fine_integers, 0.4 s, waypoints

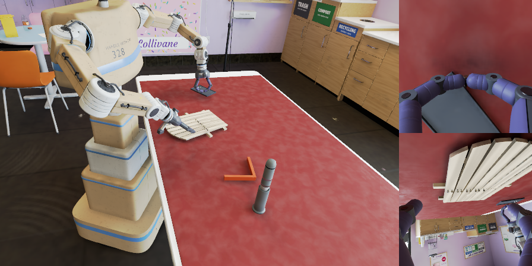R 392 -57 107, 24 72 -65, -87 45 18, 110, tips 0 -64 146, 0 63 147. L 368 461 32, 18 -16 -97, -89 -45 -9, 1, tips 0 9 130, 0 -8 131. Base. Camera 693 -1058 758, -18 81 -56, 97 25 6
39185,-5695,10669,-11581,21021,7554,10991,0,-6362,14613,0,6288,14663,36768,46107,3156,26094,-16286,3759,104,0,946,12995,0,-818,13073,0,0,0

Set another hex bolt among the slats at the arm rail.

39188,-5697,10661,-11580,21022,7552,10995,0,-6403,14594,0,6260,14652,37134,42688,3535,25929,-15441,5500,0,0,551,12696,0,-129,12681,-9,22,0
